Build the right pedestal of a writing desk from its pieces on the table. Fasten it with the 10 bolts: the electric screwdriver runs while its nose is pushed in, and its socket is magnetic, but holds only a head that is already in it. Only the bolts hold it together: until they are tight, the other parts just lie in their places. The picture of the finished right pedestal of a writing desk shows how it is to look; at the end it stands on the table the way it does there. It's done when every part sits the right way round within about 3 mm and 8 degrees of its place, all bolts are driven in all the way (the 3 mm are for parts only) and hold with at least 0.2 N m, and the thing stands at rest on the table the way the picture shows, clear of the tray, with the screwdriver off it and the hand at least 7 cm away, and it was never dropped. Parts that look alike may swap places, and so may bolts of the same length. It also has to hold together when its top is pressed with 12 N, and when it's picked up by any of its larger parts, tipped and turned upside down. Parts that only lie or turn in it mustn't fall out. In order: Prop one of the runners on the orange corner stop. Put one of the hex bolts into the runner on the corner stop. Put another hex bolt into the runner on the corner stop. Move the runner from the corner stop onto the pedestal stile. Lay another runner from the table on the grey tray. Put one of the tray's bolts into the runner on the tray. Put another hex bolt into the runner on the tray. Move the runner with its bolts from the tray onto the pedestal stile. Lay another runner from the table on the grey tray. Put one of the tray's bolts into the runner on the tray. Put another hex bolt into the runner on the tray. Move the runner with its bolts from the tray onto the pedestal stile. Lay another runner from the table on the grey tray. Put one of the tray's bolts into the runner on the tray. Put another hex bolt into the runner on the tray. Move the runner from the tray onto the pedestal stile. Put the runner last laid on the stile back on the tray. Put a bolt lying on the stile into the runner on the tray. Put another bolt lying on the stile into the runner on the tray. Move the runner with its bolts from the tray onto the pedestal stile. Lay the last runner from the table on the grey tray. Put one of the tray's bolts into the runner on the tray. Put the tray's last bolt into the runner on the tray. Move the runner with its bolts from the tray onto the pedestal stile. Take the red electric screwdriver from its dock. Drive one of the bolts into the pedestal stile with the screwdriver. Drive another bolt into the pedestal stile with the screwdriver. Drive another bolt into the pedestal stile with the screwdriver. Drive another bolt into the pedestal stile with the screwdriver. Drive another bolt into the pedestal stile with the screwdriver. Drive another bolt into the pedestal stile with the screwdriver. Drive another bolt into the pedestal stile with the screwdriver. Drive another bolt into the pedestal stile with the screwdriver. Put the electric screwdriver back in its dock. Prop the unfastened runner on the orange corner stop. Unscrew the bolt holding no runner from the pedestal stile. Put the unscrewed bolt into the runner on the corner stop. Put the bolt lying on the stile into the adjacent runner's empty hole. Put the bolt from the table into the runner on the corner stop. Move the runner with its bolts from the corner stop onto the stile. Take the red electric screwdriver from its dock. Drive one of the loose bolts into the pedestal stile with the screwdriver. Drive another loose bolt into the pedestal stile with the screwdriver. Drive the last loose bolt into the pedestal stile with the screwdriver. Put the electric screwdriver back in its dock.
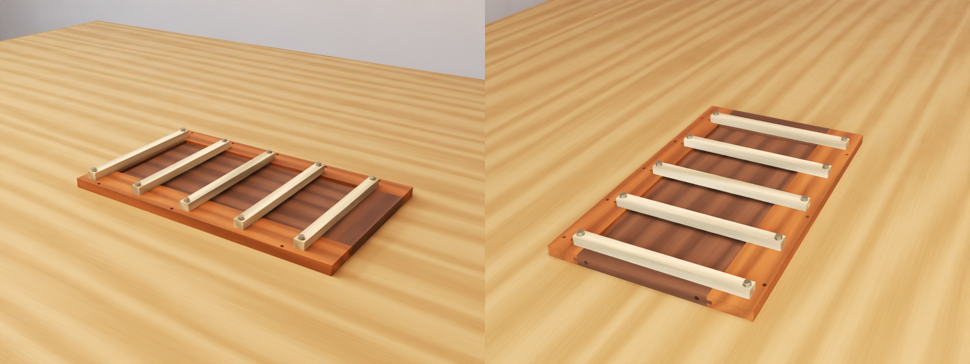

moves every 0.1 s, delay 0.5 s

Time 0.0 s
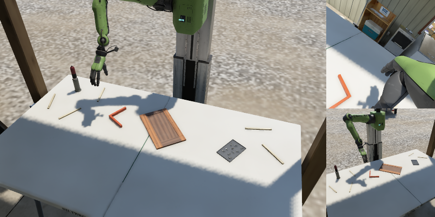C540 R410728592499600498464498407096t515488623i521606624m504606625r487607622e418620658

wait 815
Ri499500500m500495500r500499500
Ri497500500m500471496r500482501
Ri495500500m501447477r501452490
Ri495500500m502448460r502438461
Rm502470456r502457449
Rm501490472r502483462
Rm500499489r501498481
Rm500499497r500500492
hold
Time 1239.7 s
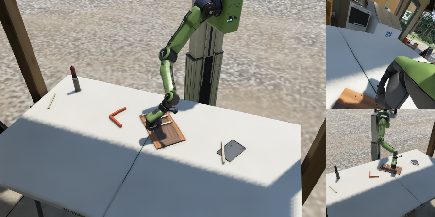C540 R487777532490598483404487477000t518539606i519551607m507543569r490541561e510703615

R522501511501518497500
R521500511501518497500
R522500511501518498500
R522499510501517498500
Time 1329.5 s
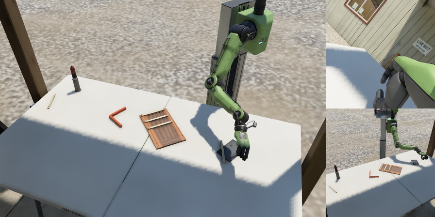C540 R600772474488591460489459410008t517531607i518563608m507543574r490540566e579734584

R494506510506516495500
R494505510506516495500
R494505510505516495500
R494506511505516495500
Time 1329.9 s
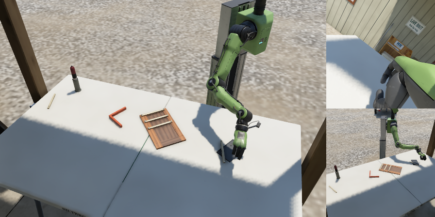C540 R597775479488595473465470411008t517531607i518563608m507543574r490540566e582735583

R494506511505517496500
R493506510505517496500
R493506511504517496500
R493506511503517497500
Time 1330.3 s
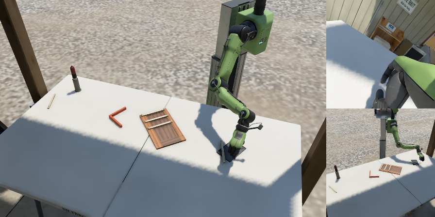C540 R595778484490598484442481421008t517531607i518563608m507543574r490540566e586735581

R493506512503517497500
R493505512503518498500
R493505513502518498500
R493506514502518499500
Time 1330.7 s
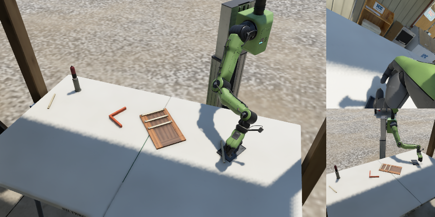C540 R592781489494600493423491437008t517531607i518563608m507543574r490540566e589735579

R493506515501518499500
R492506515501518500500
R492506515501517501500
R493505514500516501500
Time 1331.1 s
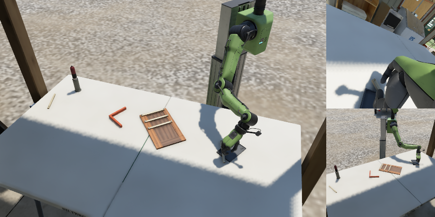C540 R589784494498600498408497460008t517531607i518563608m507543574r490540566e591735577

R495504513500514501500
R496503510500511501500
R497502507500507501500
hold
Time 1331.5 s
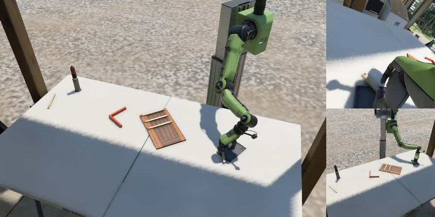C540 R586787501498600500401498486008t517531607i518563608m507543574r490540566e592735577

R500500501500501500500
hold
hold
R500500501
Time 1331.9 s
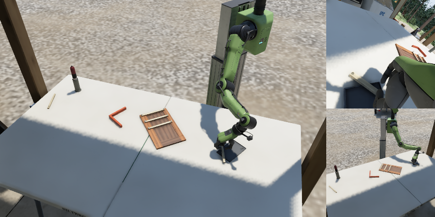C540 R583789506497600500400497505008t517531607i518563608m507543574r490540566e593735577

hold
hold
hold
hold
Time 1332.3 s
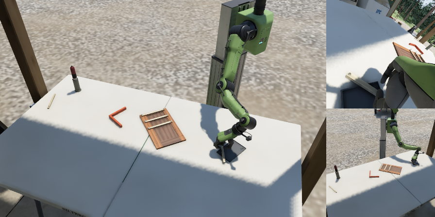C540 R583789506496600500400496507008t517531607i518563608m507543574r490540566e593735577

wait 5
R500501500
R501507499500500499500
R502513498500500498500
R502514498500499498500
R501510499
R501505500
hold
hold
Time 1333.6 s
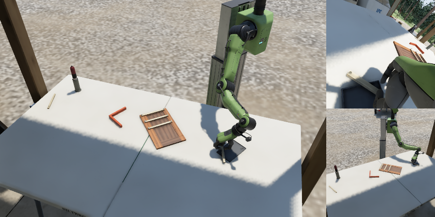C540 R583791506497600500400497507008t517531607i518563608m507543574r490540566e593735577

R500500500
hold
hold
hold
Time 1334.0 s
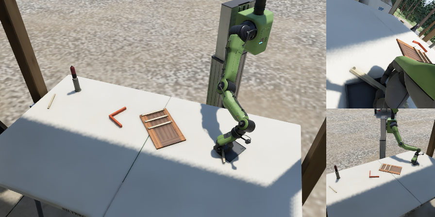C540 R584795506499600500400499506008t517531607i518563608m507543574r490540566e595736577

R500501500
hold
R501501500500500500500
R501501500
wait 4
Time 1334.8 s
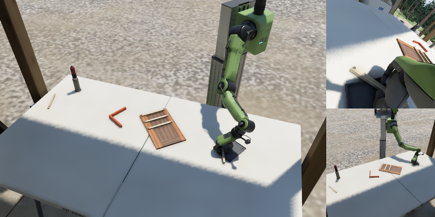C540 R584795506499600500400499506008t517531607i518563608m507543574r490540566e595736577

hold
Rt500501500i500499500
Rt500505500i500494500
hold
Ri501494500
Rt500501500
Rt500499498i500497498m500500499
Rt501501497i501496497m500500497r500500497
hold
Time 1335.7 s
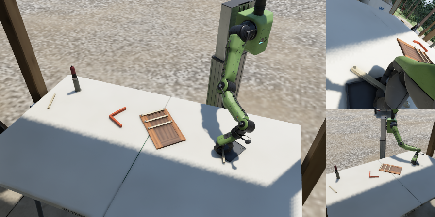C540 R584795506499600500400499506002t517534607i518559609m507543574r490540566e595736577

Rt501504499m500500497r500500497
Ri500496499m500500497r500500497
Rt500503499m500500497
Rm500500497r500500497
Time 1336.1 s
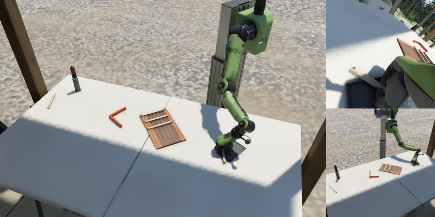C540 R584795506499600500400499506002t517533606i519557608m507543573r490540565e595736577

Rt500504499i501496498m500500497r500501497
R500500500m500500497
Rm500501498
Rm500501498r500501499
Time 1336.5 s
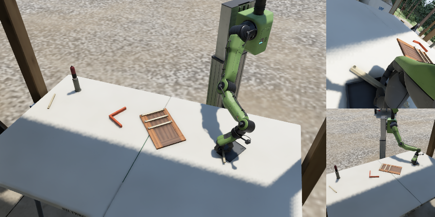C540 R584795506499600500400499506001t518534606i518556608m507543569r490540561e595736577

hold
R500499500
R501496500
R501491500
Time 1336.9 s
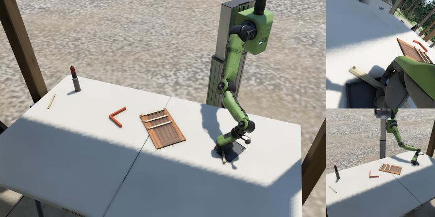C540 R584795506499600500400499506000t518535606i519556608m507544566r490541558e595736577

R500487500500501501500
R500484500500501501500
R500485501501500501500
R500488501501500501500
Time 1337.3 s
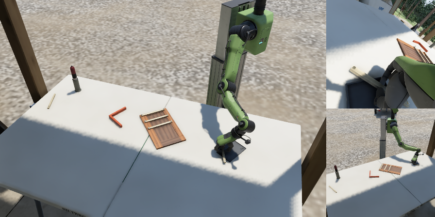C540 R584795506499600500400499506001t518535606i519556608m507544564r490542557e595736577

R500493501
hold
hold
hold
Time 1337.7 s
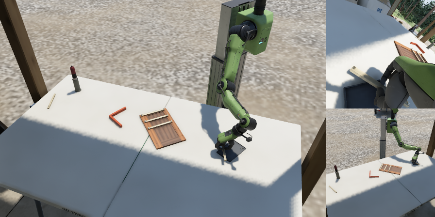C540 R584789506497600501400497507001t518535606i519556608m507544564r490542557e594735577

hold
hold
hold
hold
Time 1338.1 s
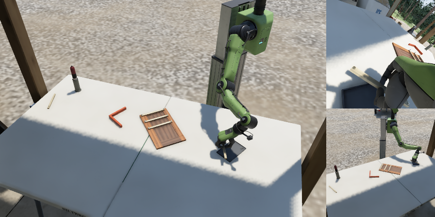C540 R584787506497600501400497507001t518535606i519556608m507544564r490542557e593735576

hold
hold
hold
hold
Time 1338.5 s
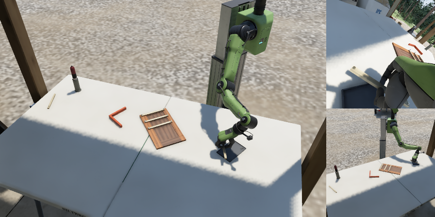C540 R584787506497600501400497507001t518535606i519556608m507544564r490542557e593735576

hold
hold
hold
Rt500503499
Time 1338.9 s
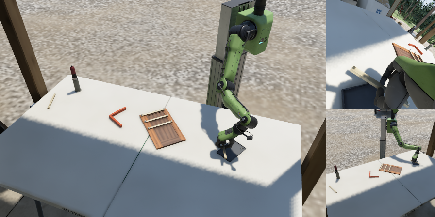C540 R584787506497600501400497507001t518535606i519556608m507544564r490542557e593735576

hold
hold
R500500500
hold
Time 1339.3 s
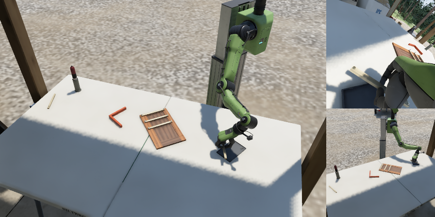C540 R584787506497600501400497507001t518535606i519556608m507544564r490542557e593735576

hold
hold
hold
hold
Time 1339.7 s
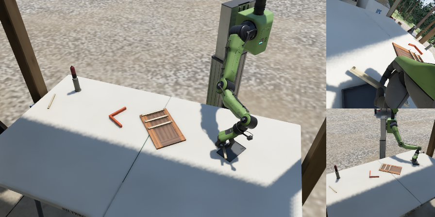C540 R584787506497600501400497507001t518534606i519556608m507544564r490542557e593735576

hold
hold
Rt501503499
hold
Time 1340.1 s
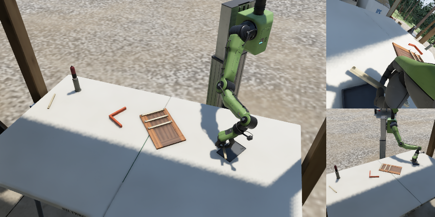C540 R584787506497600501400497507001t518534606i519556608m507544564r490542557e593735576

hold
hold
hold
hold
hold
